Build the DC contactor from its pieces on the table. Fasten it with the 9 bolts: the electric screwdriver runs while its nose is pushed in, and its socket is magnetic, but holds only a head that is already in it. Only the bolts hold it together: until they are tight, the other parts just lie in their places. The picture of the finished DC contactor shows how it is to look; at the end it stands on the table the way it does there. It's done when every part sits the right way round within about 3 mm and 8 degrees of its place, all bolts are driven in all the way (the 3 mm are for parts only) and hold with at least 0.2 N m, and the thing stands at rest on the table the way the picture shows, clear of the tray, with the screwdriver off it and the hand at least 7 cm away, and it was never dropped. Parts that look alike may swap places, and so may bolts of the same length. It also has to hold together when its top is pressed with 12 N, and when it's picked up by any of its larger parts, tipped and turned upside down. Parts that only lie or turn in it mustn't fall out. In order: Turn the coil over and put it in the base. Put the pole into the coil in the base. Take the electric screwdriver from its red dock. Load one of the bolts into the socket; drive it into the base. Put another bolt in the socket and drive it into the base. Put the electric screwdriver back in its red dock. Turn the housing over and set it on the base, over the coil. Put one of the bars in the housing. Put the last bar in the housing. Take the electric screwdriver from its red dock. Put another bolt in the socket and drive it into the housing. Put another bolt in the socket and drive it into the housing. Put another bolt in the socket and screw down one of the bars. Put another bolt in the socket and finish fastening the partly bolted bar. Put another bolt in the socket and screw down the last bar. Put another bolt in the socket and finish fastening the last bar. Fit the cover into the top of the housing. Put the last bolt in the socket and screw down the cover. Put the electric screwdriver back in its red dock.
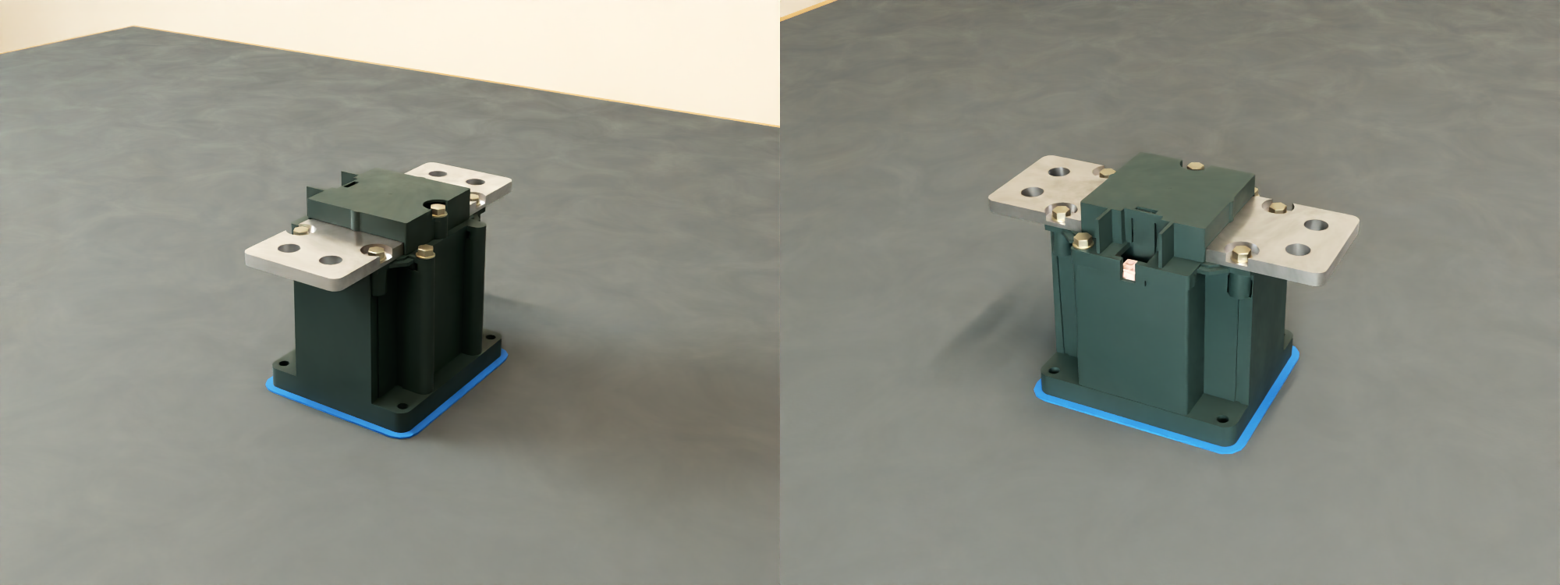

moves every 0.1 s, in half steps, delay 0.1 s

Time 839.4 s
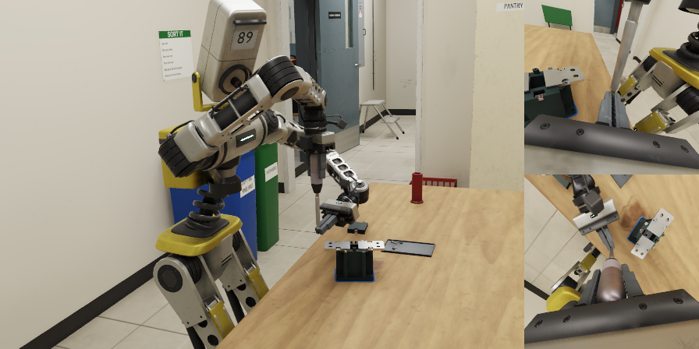C514 R534598631499600500558500418035e509523567 L534640631434532432429504571003e541594728

hold
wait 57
R500500500
R500506500
R500510500
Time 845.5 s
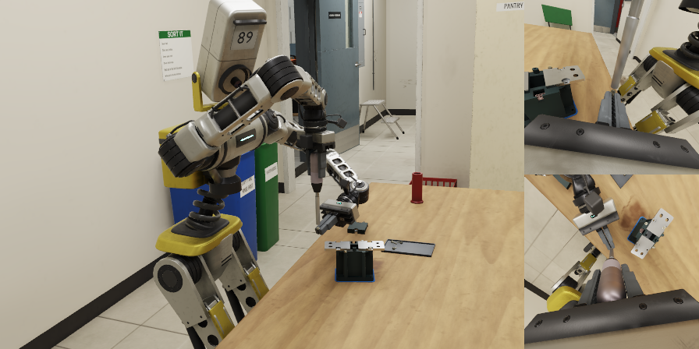C514 R534598631499600500558500418035e509523567 L534640631434532432429504571003e541594728

R500510500
R500508500
R499508499
R499506499
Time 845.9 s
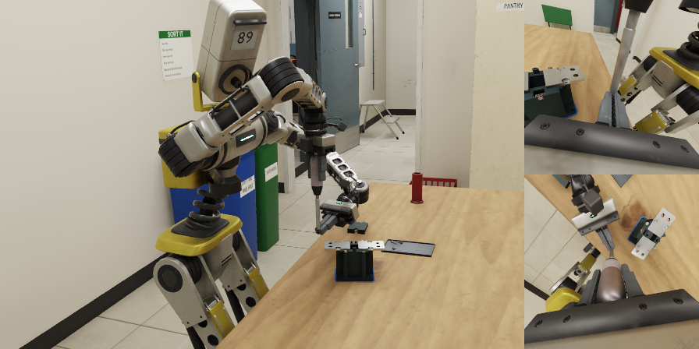C514 R534600631499600500558500418035e509524567 L534640631434532432429504571003e541594728

R499506499
R500508500
R500510500
R500510500
